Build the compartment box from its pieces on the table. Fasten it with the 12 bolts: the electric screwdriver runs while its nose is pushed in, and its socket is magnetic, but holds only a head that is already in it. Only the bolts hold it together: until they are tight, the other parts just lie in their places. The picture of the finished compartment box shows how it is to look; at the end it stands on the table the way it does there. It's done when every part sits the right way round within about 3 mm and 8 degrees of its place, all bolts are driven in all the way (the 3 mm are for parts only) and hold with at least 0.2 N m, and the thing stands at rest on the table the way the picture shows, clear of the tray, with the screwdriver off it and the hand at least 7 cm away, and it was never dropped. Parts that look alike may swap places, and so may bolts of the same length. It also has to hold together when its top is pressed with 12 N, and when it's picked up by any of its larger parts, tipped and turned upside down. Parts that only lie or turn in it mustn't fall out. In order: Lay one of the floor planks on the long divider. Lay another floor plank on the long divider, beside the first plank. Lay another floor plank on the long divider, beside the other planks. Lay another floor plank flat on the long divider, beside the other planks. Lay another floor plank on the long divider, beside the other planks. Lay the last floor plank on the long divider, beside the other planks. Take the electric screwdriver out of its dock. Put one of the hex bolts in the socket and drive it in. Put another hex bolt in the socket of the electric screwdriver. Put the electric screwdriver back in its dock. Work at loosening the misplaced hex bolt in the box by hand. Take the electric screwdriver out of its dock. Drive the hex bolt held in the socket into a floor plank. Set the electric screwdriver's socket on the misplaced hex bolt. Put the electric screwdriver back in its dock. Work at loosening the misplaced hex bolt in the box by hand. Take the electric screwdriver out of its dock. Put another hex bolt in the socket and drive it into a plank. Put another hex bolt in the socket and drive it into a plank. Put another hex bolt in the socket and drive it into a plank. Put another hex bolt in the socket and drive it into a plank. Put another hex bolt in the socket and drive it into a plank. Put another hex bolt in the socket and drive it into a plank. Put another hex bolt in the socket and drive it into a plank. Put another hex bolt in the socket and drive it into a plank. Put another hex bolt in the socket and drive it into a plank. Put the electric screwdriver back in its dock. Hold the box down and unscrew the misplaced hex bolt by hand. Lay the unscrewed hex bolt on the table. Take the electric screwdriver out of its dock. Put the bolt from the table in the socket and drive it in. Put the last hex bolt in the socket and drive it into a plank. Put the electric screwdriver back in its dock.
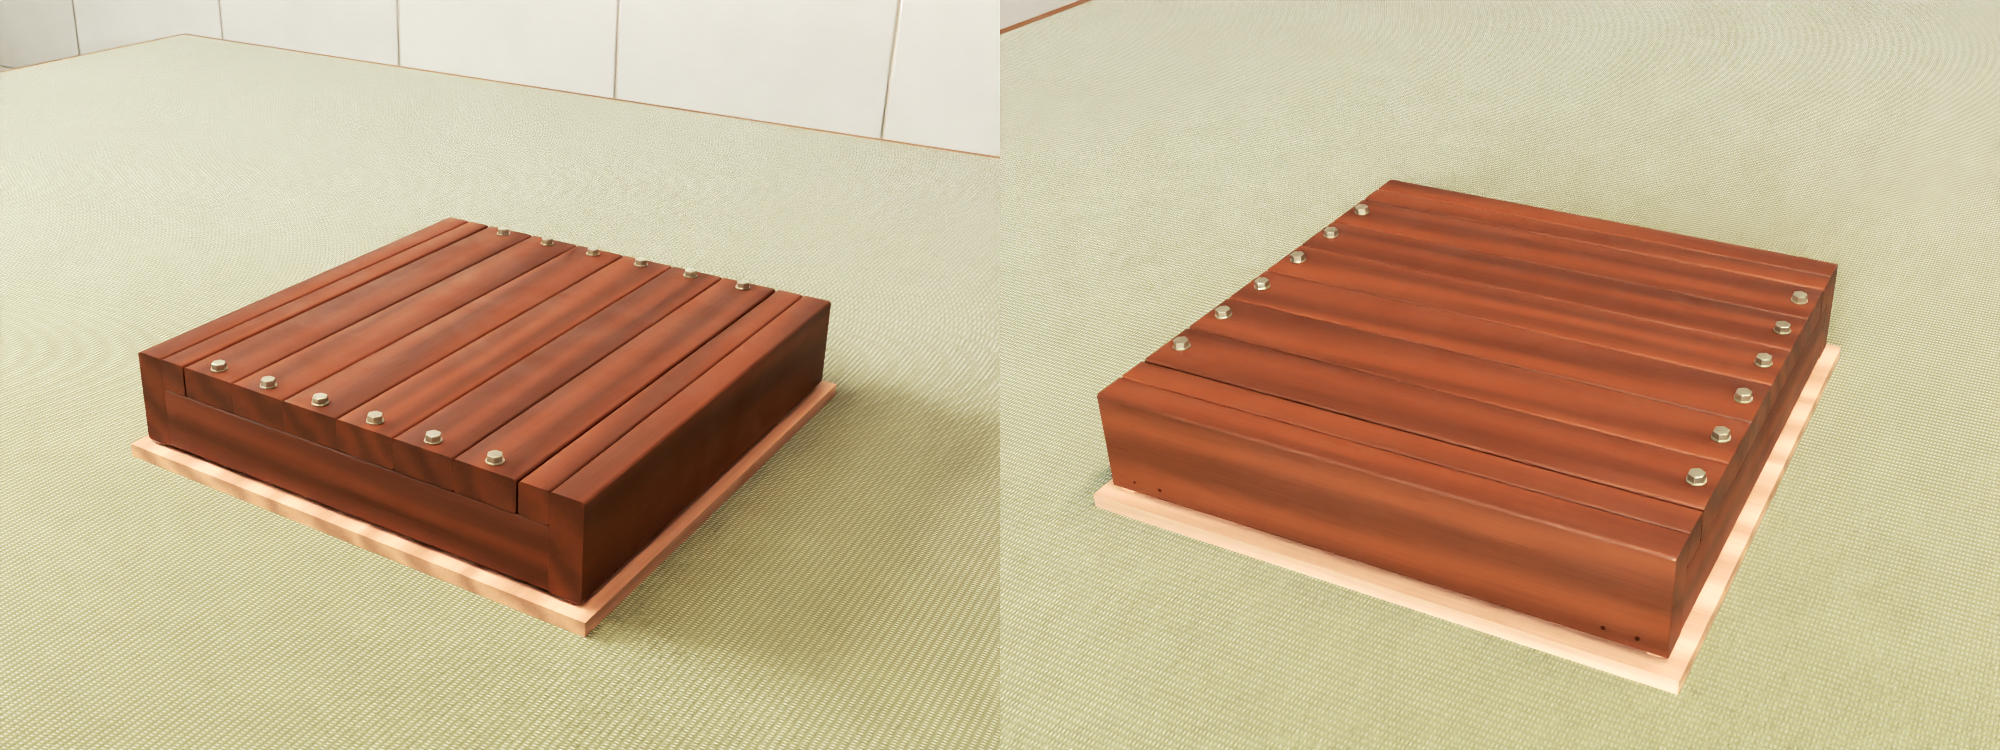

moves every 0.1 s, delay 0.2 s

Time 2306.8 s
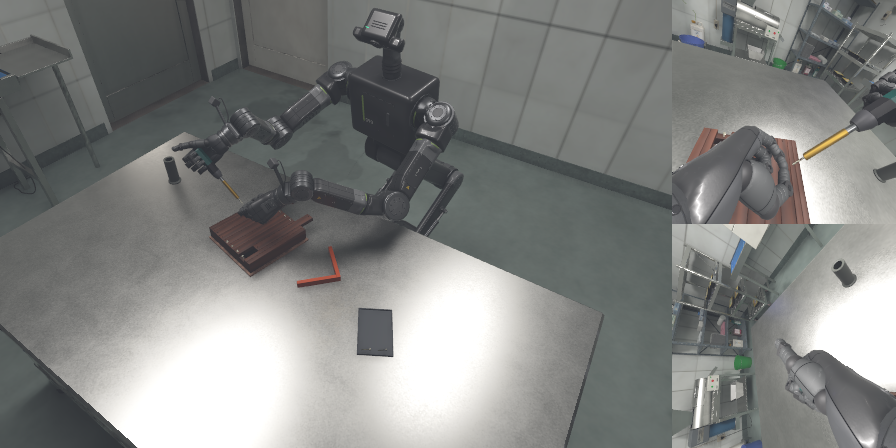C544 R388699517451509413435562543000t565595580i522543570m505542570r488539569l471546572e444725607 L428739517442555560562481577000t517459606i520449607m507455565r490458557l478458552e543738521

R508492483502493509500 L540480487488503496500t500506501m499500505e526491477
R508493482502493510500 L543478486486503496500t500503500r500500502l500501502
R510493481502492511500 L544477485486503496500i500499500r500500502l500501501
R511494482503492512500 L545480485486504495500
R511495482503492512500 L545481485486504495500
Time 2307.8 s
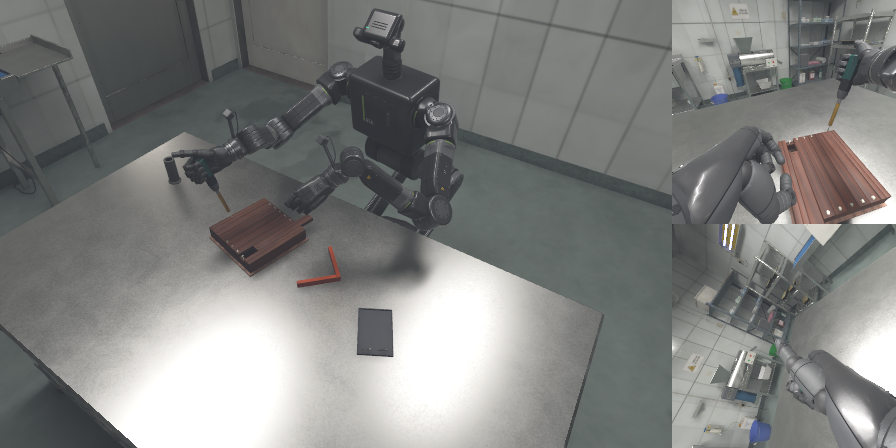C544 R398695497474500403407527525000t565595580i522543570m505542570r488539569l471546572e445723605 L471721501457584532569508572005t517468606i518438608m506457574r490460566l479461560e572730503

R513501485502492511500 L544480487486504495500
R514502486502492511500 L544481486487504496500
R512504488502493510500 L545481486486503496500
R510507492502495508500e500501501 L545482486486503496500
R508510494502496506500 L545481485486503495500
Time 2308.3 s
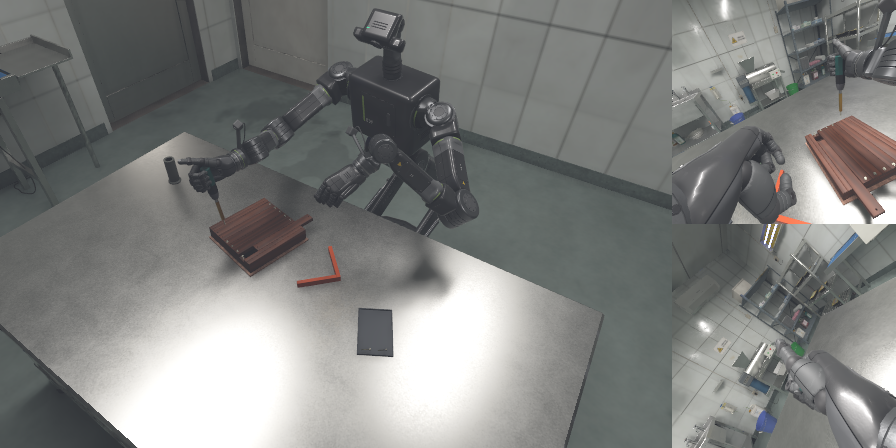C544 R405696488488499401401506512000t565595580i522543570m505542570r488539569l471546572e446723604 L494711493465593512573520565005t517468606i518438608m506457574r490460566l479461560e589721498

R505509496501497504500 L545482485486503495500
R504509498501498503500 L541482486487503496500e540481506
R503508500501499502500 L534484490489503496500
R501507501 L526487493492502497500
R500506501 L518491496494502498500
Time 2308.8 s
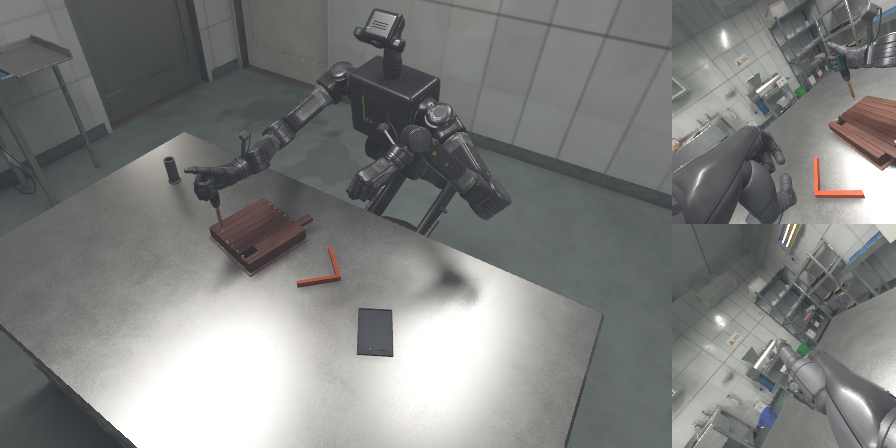C544 R409702485493501400400497507000t565595580i522543570m505542570r488539569l471546572e446725605 L517702484472595490578529555005t517468606i518438608m506457574r490460566l479461560e610713499

R500504501 L511494498496501499500
R500500501 L505497500
hold
hold
hold
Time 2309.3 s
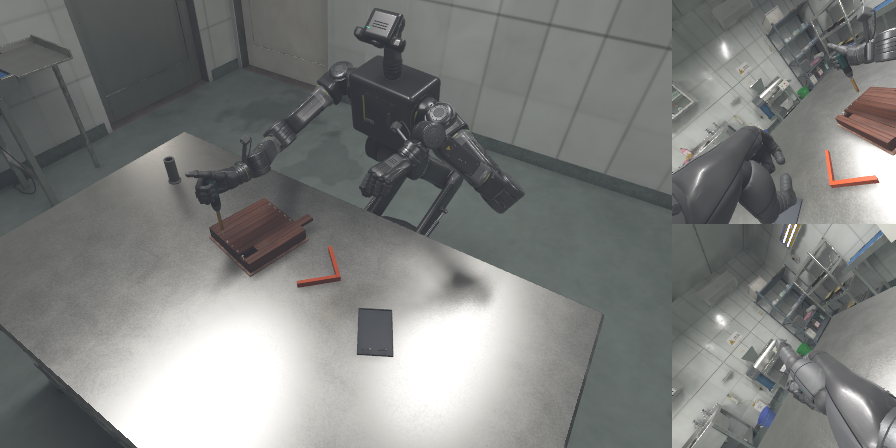C544 R409704485494501400400497506000t565595580i522543570m505542570r488539569l471546572e447727605 L524700482474595483580531551005t517468606i518438608m506457574r490460566l479461560e619708502

hold
hold
hold
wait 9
R499499503
R497499504499500500500
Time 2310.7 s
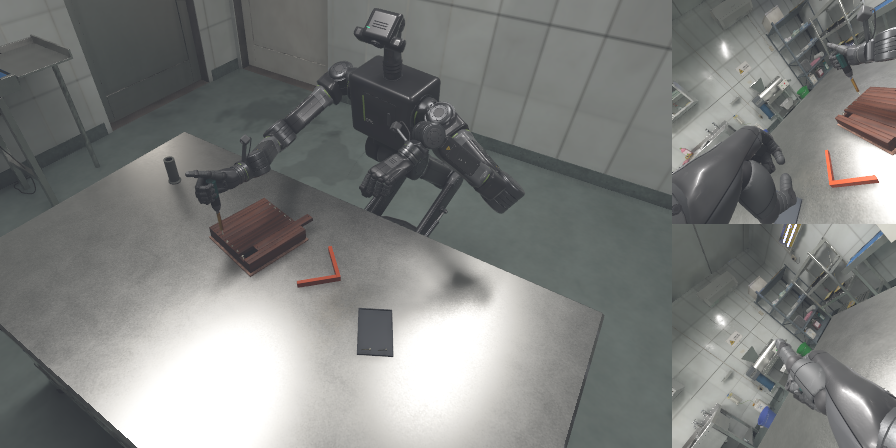C544 R409704485494501400400497506000t565595580i522543570m505542570r488539569l471546572e447727605 L524700482474595483580531551005t517468606i518438608m506457574r490460566l479461560e619708502

R495499505498500499500
R494498505498500498500
R495499505498500498500
R496500505
R498501504499500499500
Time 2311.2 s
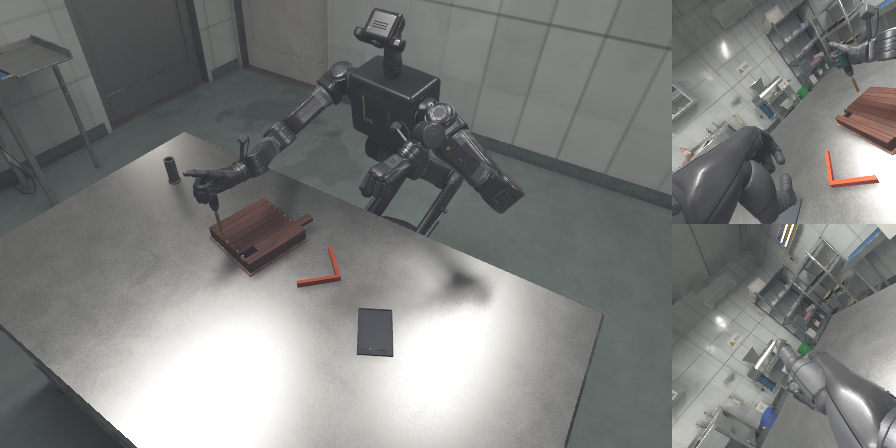C544 R407704486494498400400498506000t565595580i522543570m505542570r488539569l471546572e447728606 L524700482474595483580531551005t517468606i518438608m506457574r490460566l479461560e619708502

R499501503
R500503501
R500502501
hold
hold
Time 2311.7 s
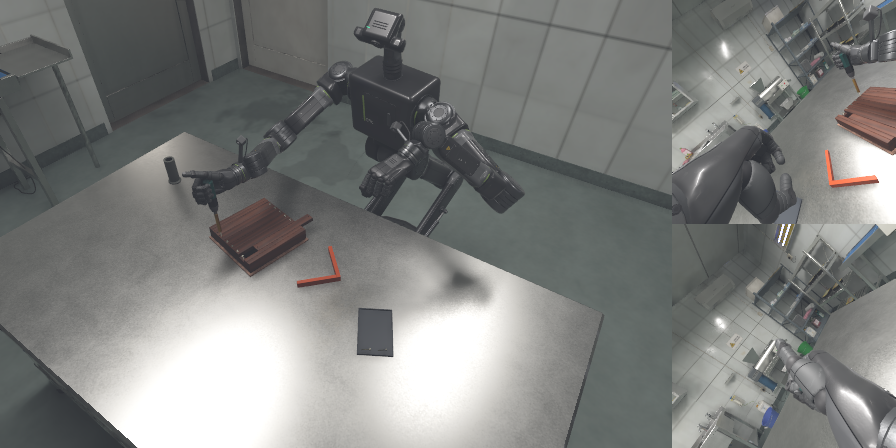C544 R406706487494497400400500506000t565595580i522543570m505542570r488539569l471546572e447729606 L524700482474595483580531551005t517468606i518438608m506457574r490460566l479461560e619708502

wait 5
R501498502
hold
R501499501
R501499501
hold
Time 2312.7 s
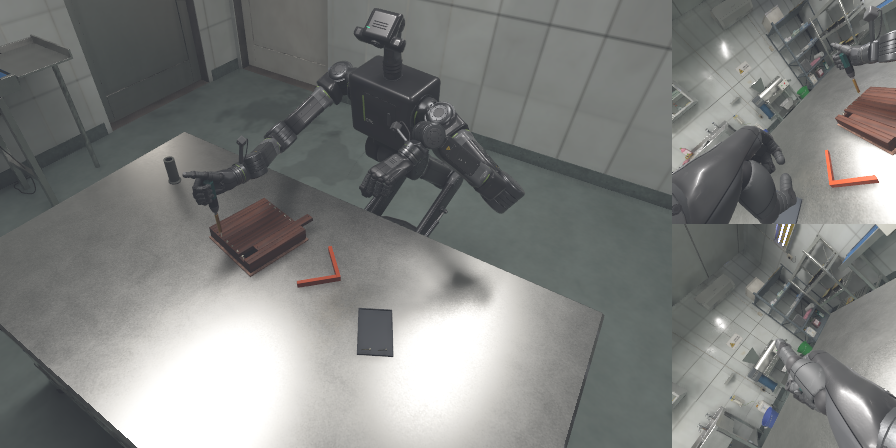C544 R406706487494497400400500506000t565595580i522543570m505542570r488539569l471546572e447729606 L524700482474595483580531551005t517468606i518438608m506457574r490460566l479461560e619708502

hold
hold
hold
hold
R500499502
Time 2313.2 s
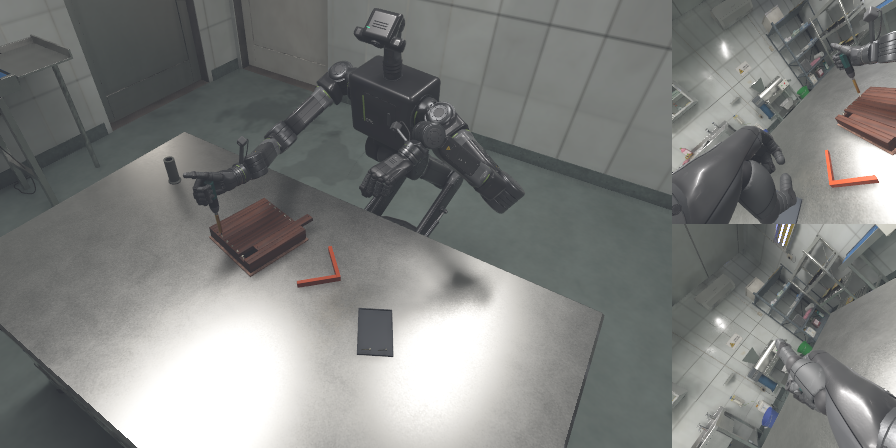C544 R406706487494497400400500506000t565595580i522543570m505542570r488539569l471546572e448730606 L524700482474595483580531551005t517468606i518438608m506457574r490460566l479461560e619708502

R500500502
R500501502
hold
hold
hold
hold
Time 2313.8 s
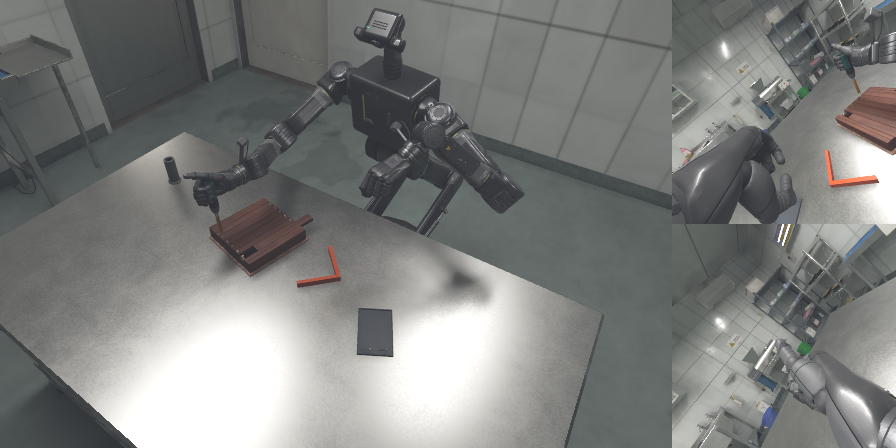C544 R406707487494497400400500506000t565595580i522543570m505542570r488539569l471546572e448730606 L524700482474595483580531551005t517468606i518438608m506457574r490460566l479461560e619708502

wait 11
R501500501
R502502501e499499500
R502503501
R501502502
R501502502
